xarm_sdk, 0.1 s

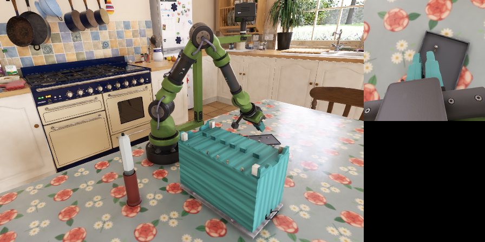R 180 420 59, 7 64 -77, 99 -11 0, 9. Camera 718 -415 500, -75 53 -39, 59 80 -5
arm.set_servo_cartesian([179.6, 420.2, 58.8, 179.8, -40.1, 84.0])
arm.set_gripper_position(86)

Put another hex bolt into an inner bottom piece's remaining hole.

arm.set_servo_cartesian([180.1, 420.6, 57.1, 180.0, -40.4, 83.5])
arm.set_gripper_position(88)
